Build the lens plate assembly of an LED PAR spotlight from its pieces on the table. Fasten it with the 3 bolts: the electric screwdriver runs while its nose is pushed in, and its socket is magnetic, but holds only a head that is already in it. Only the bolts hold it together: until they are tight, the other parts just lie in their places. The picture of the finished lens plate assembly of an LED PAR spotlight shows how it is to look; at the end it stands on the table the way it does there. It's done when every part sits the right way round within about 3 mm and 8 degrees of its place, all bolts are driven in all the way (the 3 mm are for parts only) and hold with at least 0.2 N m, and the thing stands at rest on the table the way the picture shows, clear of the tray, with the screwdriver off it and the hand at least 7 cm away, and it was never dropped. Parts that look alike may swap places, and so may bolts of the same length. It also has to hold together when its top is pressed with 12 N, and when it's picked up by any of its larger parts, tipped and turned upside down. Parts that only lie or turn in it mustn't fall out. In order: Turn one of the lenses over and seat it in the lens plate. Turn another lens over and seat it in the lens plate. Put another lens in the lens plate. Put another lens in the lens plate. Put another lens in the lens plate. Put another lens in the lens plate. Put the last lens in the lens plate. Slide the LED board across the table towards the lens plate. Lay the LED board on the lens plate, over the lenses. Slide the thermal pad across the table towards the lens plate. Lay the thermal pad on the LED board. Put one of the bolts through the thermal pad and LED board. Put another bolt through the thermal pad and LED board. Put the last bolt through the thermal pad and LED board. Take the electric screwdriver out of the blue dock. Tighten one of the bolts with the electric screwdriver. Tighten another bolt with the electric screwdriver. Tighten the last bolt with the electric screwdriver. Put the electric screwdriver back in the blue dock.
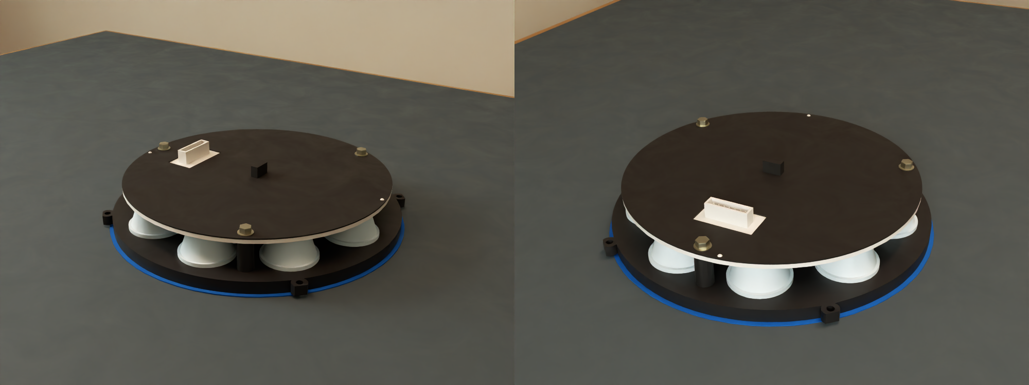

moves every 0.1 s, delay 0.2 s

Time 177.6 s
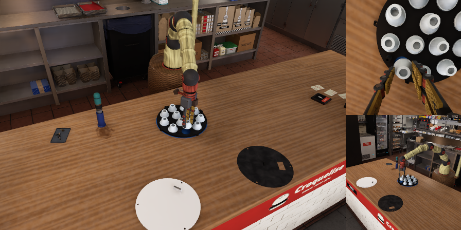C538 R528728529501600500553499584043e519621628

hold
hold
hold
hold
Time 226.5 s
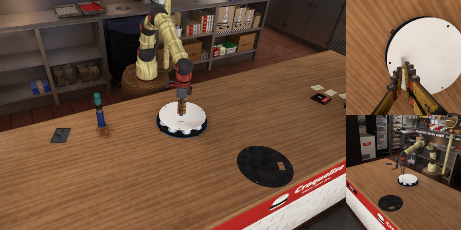C538 R521713535501600503515497599000e483615628

R499497500
hold
hold
hold
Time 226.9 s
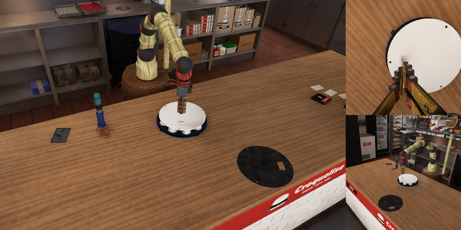C538 R521712535501600503515497599000e483615628

hold
B500506500
B500520500
B500536499
B499548499
B499555499
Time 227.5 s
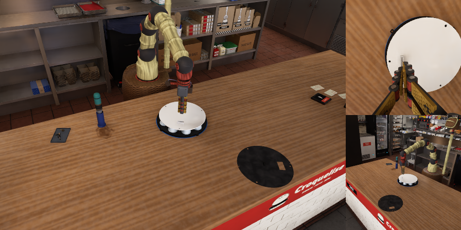C538 R524712537501600504515496599000e490615631

B499556499
B500552500
R498499500 B500542500
B500528500
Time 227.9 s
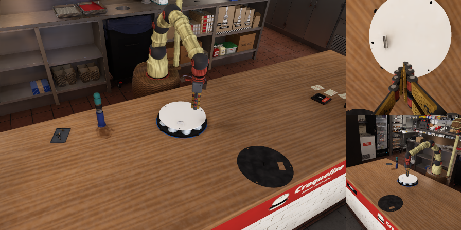C538 R545712548501600503515497599000e510615642

R496499499500500499500
hold
hold
R501498502
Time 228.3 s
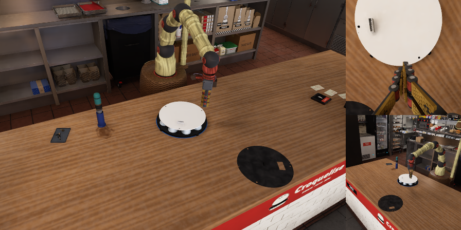C538 R554712552501600503515497599000e516615645

hold
hold
hold
hold
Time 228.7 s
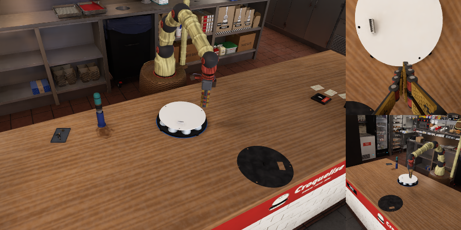C538 R554712552501600503515497599000e516615645

hold
hold
hold
hold
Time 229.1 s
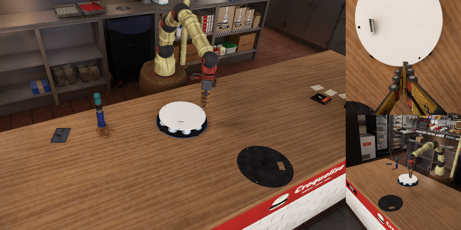C538 R553712552501600503515497599000e516615645

hold
R501498498501503500500
R505499495503507499500
R511499488506513498500
R517500483508518497500
R522501477510523496500
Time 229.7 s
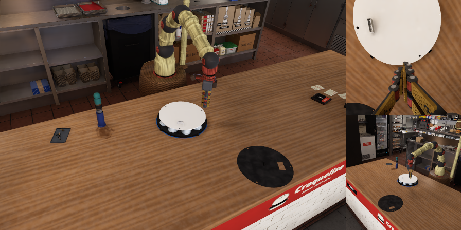C538 R556712549503600508525492596000e518618640

R526502473511526495500
R527503469511528493500
R528504469511528492500
R528505470510528491500
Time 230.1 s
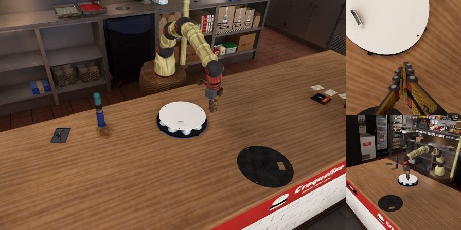C538 R566713537515597520556476579000e522633623

R528506470508528490500
R529506470507528488500
R529506469506529487500
R530506468505529487500
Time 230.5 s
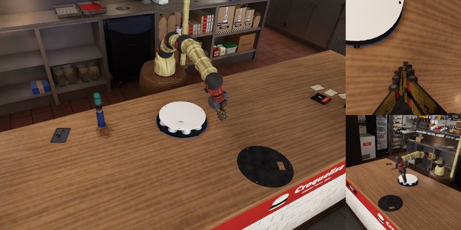C538 R578716523536591522578458547000e522652610

R532506467504528487500
R534505466502528486500
R534505466501529485500
R533504468499528486500
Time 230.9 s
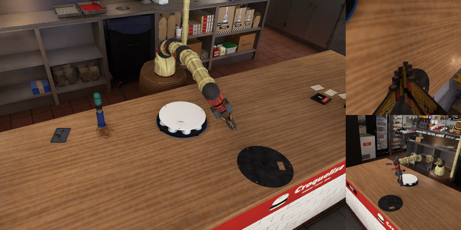C538 R590720508557581508581442511000e522663605

R532505469498528486500
R532506469497527487500
R531505468496527488500
R531505468495526488500
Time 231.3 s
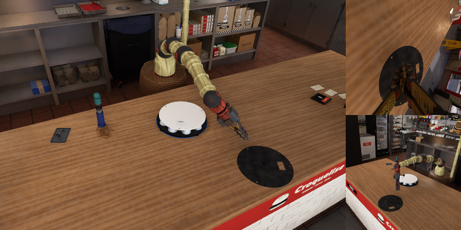C538 R604723494570569482567428483000e524662607

R532505467494526488500
R531508466493526489500
R530510467492525491500
R527510471493522492500
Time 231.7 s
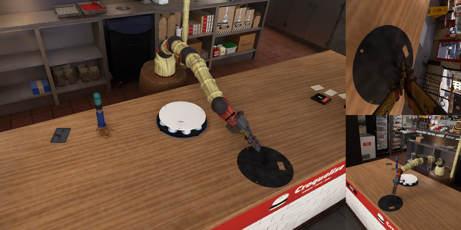C538 R616726479568556452545417467000e532667609

R523507475493518493500
R516503483494513495500
R509500491496509497500
R502496497
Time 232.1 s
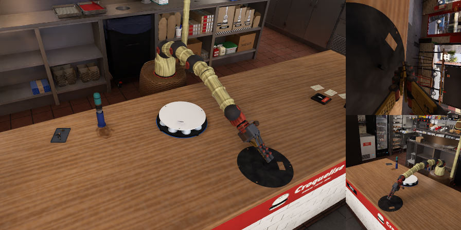C538 R626732467557546432530411464000e541679608

hold
hold
R498498503
hold
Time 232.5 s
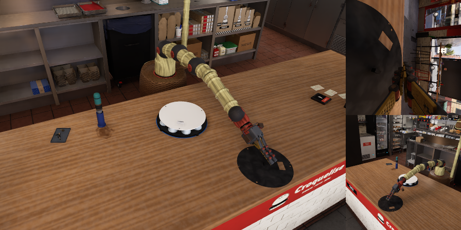C538 R627731466555544429527410465000e543680608

hold
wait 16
R497499504
R497502504
R497505504
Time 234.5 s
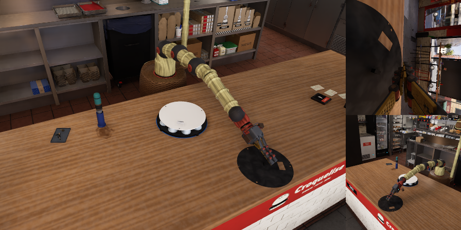C538 R628731465555544429527410465000e543680608

R497511505
R497515505
R498516504
R497513503499500499500
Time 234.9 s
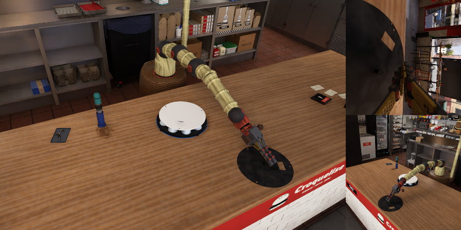C538 R628735466555544429527410465000e543683608

R495509505
R493504506500500500500
R492500508501500501500
R492501510502500501500
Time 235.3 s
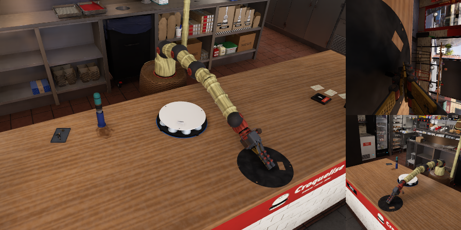C538 R627741466555543429527410466000e543686608

R491500512503500502500
R490500514504500503500
R489500516505500504500
R488500519506500505500
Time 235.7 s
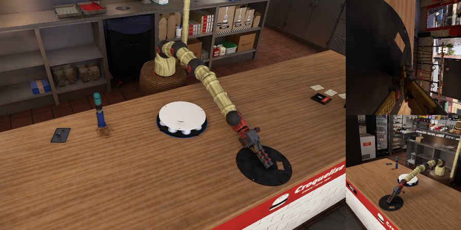C538 R625741470554547430529412463000e542678610

R487499522507500506500
R485498524508500506500
R484497525508500507500
R483495526509500507500
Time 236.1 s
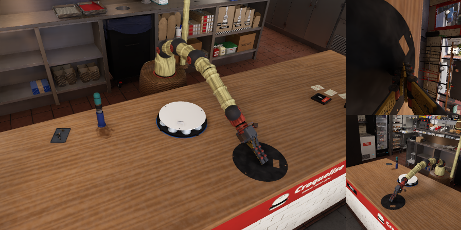C538 R621741478550557435535418455000e541664612

R484495527509500508500
R484495526510500508500
R485496525510500508500
R485496523510500508500
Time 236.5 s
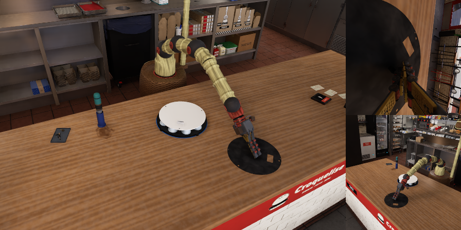C538 R615741489543570443543429445000e540652616

R485498524509500508500
R484500524509500508500
R484500524510500508500
R485501524510500508500
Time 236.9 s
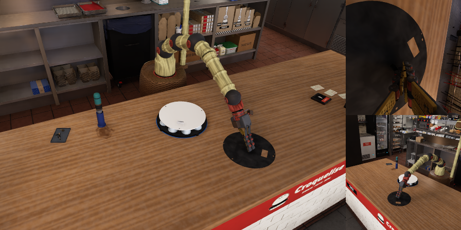C538 R609740499535581454550442436000e539645619

R485501526510500508500
R485501528510500508500
R485501527509500508500
R486501525509500508500
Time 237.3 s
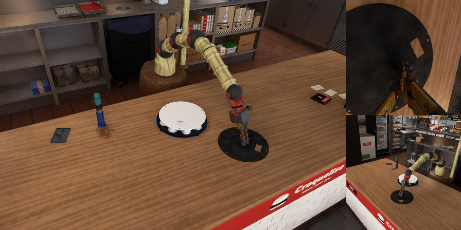C538 R604740509526591466555457428000e539642621

R487501522509500507500
R489501519508500506500
R491501516506500505500
R493501513505499503500
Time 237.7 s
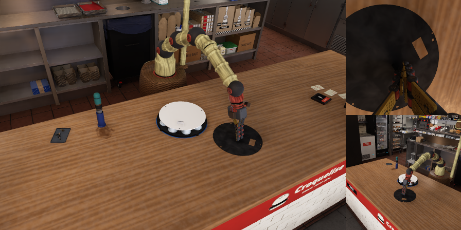C538 R599740519517596477558472424000e539640623

R496501509503499502500
hold
R500498500
R501495498
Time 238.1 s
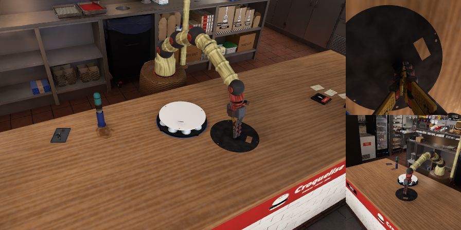C538 R597741523513598483560479423000e540640623

R501486497501498500500
R501477497501494501526
R497471501502486502500
R494471504504478504500
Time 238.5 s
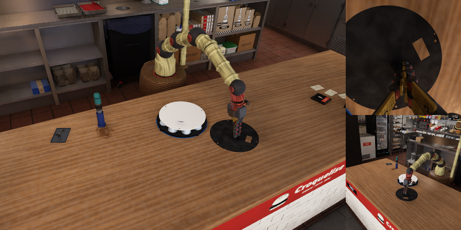C538 R598738522512598484562480424000e540641623

R493478506505472506500
R494489507504468508500
R495505508504468508500
R495513507503470508500
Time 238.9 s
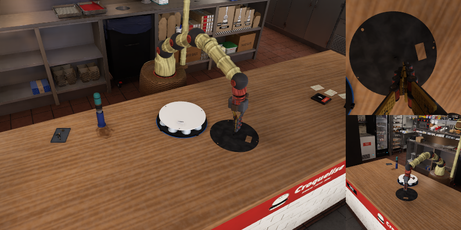C538 R596728524510599493585488448000e540644620

R495517506502477506500
R496514505501485504500
R496506503500492502500
hold
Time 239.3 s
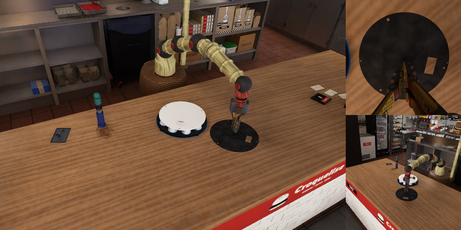C538 R595734526501600500599499486015e543649618

hold
hold
R499499501
hold
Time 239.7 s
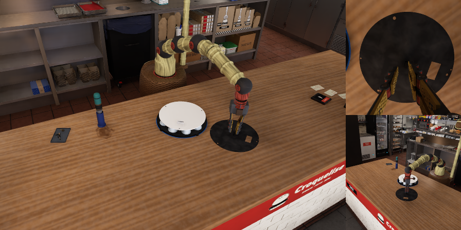C538 R594735527500600499599500488026e543650618

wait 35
R498497501
R498495501
R499492501500501500500
R499490502500502500500
R500492503500506500500
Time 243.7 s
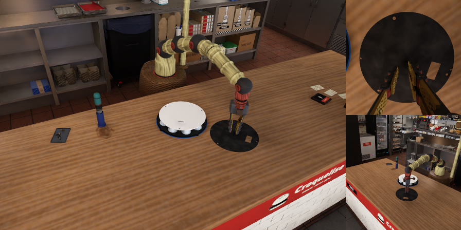C538 R594734527500600500599500488026e543649618

R501495503500511500500
R502499503500514499500
R502503504500515499500
R501505504500514500500
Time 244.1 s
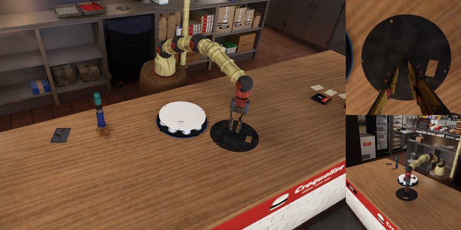C538 R595732527500600499597500477026e543649619

R501504503500510500500
R500502502500506500500
hold
R498498501500501499500
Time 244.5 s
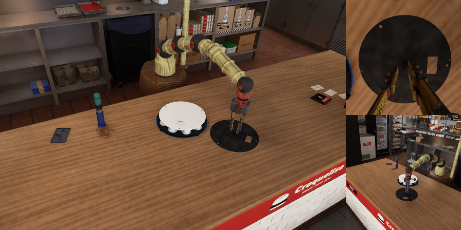C538 R596735528500600500592500460026e544649619

hold
R498498501500500500500
R499499501
hold
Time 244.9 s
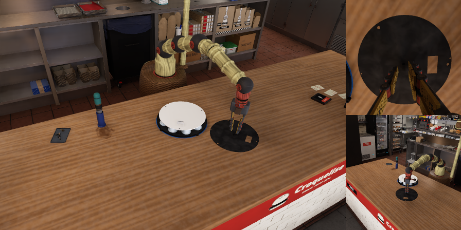C538 R596735528500600500591500459026e544649619

hold
hold
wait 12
R499501501
R499504500
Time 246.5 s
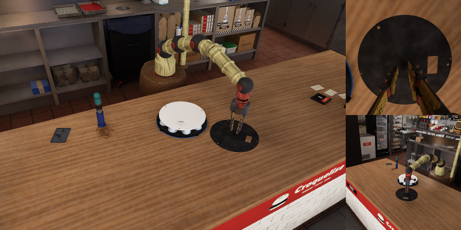C538 R596735528500600500591500459026e544649619

R499508500
R498509501
R498509501
R499507501
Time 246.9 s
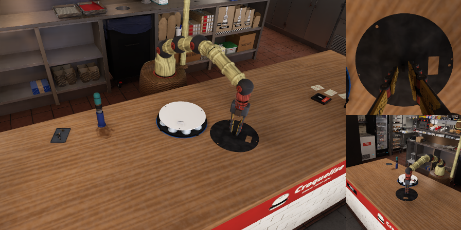C538 R596738528500600500591500459026e544651619

R499505500
hold
R498500501
R498498501500500500474
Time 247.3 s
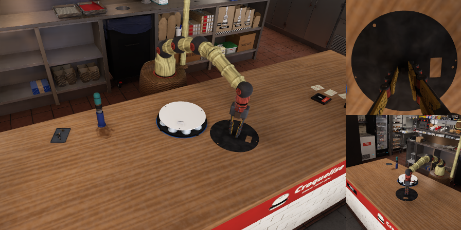C538 R596741528500600500591500459026e544652618

R499498501
R499499501
hold
hold
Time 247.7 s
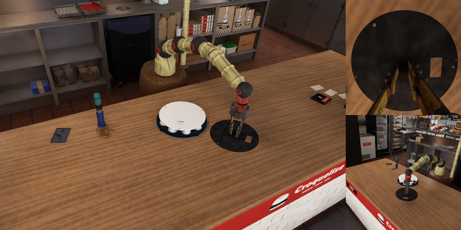C538 R596741528500600500591500459026e544652618

hold
hold
hold
hold
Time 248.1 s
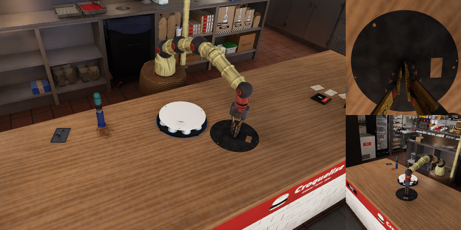C538 R596741528500600500591500459008e544652618

hold
hold
R499499501
hold
hold
R499500500
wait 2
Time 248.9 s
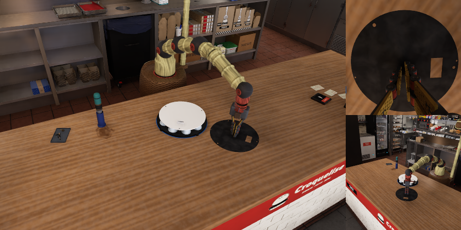C538 R596741528500600500591500459007e544652618

hold
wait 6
R498497500
R498494500
R498486500
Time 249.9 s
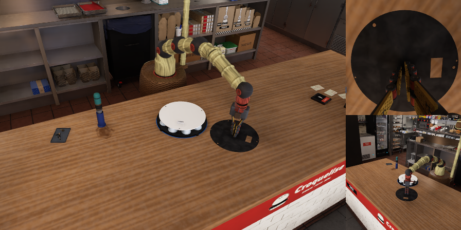C538 R596741528500600500591500459007e544653618

R499476501
R499468502
R498465502
R498465501
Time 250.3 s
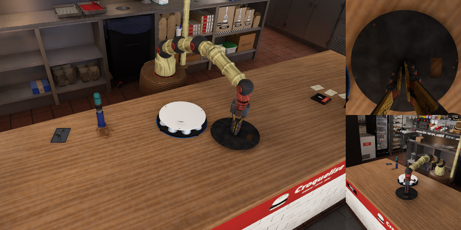C538 R597732528500600500591500459007e544650619

R498468501
R498476502
R499484502
R499492502
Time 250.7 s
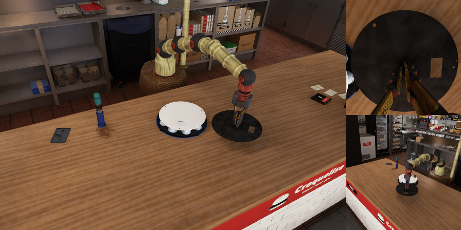C538 R596720528500600500591500459007e543648620

hold
hold
hold
R498498501
B500499500
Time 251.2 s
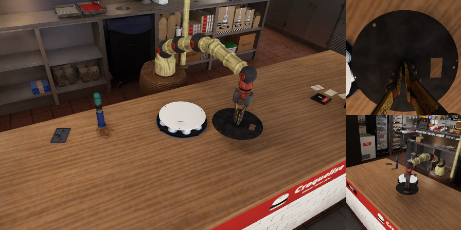C538 R597719528500600500591500459007e544648620

B500491500
B500477500
R495498500500500499500 B501462500
B501450500
R497498500 B501443500
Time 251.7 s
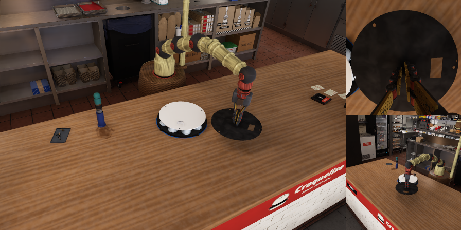C538 R592720525499600500591501459007e535648615

B501441500
B501444500
B500451499
B500462499
